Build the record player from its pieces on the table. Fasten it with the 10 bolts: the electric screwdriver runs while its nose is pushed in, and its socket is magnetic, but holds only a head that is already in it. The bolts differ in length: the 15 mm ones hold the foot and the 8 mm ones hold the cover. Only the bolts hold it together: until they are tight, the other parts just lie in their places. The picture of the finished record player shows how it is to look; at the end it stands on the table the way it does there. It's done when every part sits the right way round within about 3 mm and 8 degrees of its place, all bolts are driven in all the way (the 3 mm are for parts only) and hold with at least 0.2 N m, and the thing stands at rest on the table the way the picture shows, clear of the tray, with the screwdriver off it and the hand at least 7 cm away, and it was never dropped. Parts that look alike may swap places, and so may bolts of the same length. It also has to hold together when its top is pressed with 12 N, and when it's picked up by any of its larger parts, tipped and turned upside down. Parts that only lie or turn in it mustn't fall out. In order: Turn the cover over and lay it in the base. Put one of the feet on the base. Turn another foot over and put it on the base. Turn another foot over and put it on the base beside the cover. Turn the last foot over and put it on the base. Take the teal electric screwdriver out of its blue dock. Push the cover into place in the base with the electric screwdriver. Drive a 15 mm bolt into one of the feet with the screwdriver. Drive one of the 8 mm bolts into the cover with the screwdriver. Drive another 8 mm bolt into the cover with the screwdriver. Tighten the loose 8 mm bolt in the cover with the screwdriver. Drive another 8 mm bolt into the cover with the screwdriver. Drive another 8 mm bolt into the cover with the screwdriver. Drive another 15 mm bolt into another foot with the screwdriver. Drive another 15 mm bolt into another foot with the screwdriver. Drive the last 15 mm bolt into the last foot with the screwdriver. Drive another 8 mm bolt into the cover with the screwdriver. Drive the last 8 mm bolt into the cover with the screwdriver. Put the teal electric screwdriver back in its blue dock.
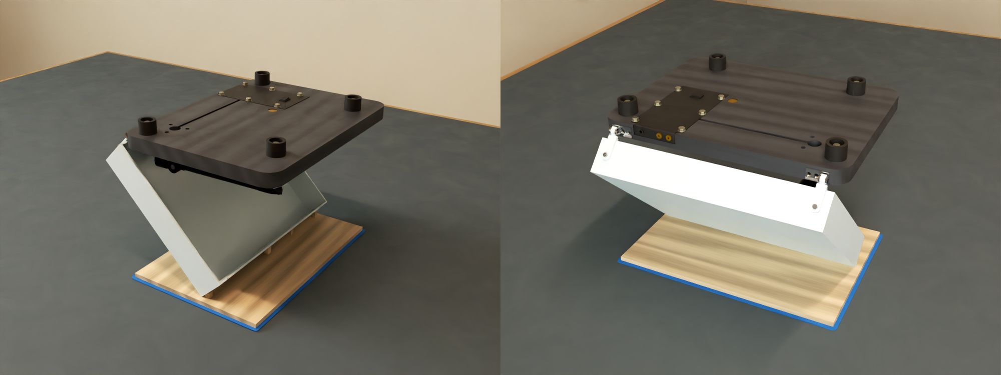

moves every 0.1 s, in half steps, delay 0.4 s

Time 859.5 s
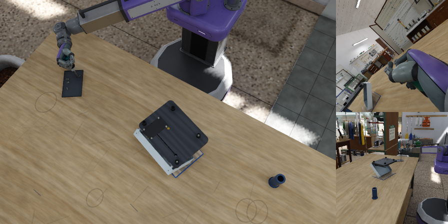C567 R391782427582502443443492418000t535565602i518532574m506529574r492526568l481528569e390781485

R509498510500496500500r499500496
R508498508
R508498508
R506498509
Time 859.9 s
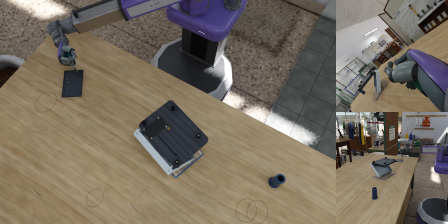C567 R394781434592502460460491409000t535565602i518532574m506529574r492526568l481528569e383782485

R506496507t498503498
R505496505
R505496503
R502492501r500500496
